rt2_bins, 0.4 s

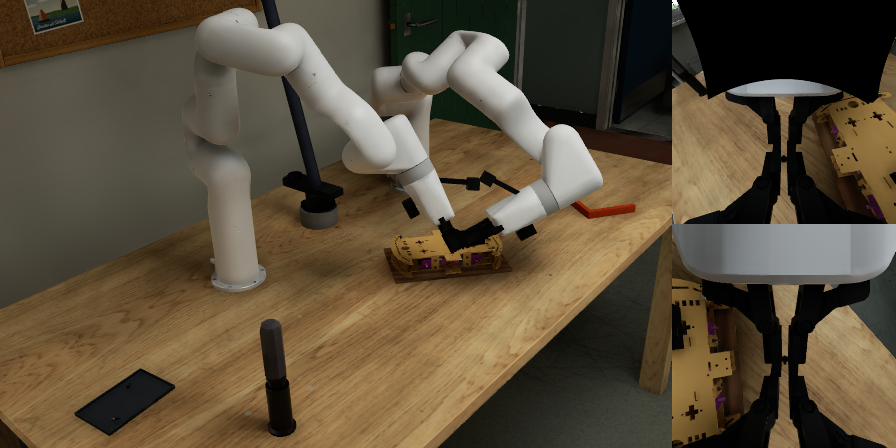R 476 -80 127, 48 13 -87, 65 -72 24, 10. L 508 -51 132, -59 -68 -44, -64 72 -25, 6. Camera 1227 -1187 815, -63 64 -44, 73 68 -6

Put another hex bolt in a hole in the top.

0 114 92 156 128 128 128 226 128 131 130 128 128 128 255
